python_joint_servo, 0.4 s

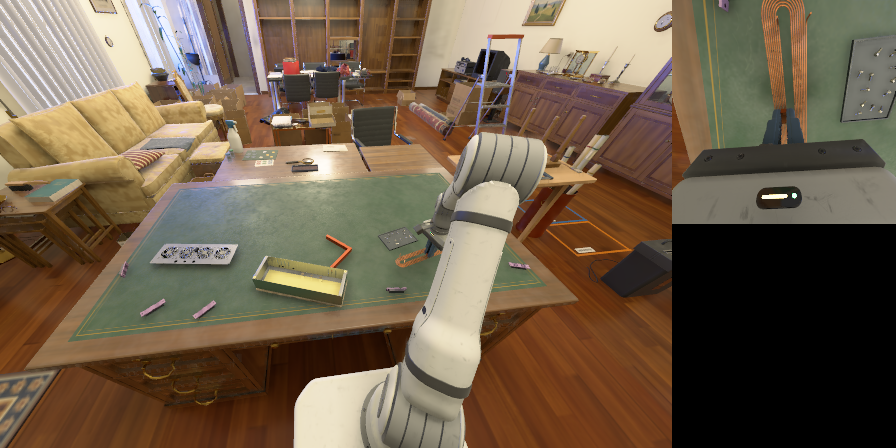R joints 31 35 104 0 41 43, 519 -276 71, 1 0 -100, 96 27 1, 7. Torso joints 430. Base. Camera 7 139 709, 74 -9 -66, -12 -99 0
arm.servo_j([0.539, 0.606, 1.812, -0.007, 0.720, 0.758])
arm.gripper.move(0.007)
torso.move(0.430)
base.move(0.000, 0.000, 0.000)

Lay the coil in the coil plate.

arm.servo_j([0.358, 0.550, 1.867, -0.005, 0.724, 1.051])
arm.gripper.move(0.000)
